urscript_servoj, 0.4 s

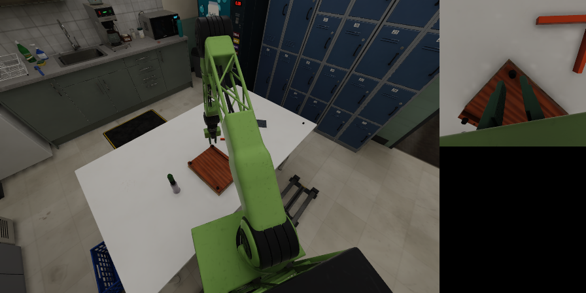R joints 3 56 117 0 7 3, 757 -36 87, 0 0 -100, -9 -100 0, 28. Torso joints 807. Base. Head -19 50. Camera 13 169 964, 61 -21 -77, -33 -94 0
servoj([0.0518, 0.9703, 2.0458, -0.0034, 0.1263, 0.0474])
rq_move(187)
set_torso([0.807])
set_base([0.000, 0.000, 0.0000])
set_head([-0.3349, 0.8716])

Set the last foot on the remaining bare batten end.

servoj([0.0538, 0.9713, 2.0442, 0.0058, 0.1275, 0.0363])
set_base([0.004, -0.008, -0.0216])
set_head([-0.3327, 0.8723])
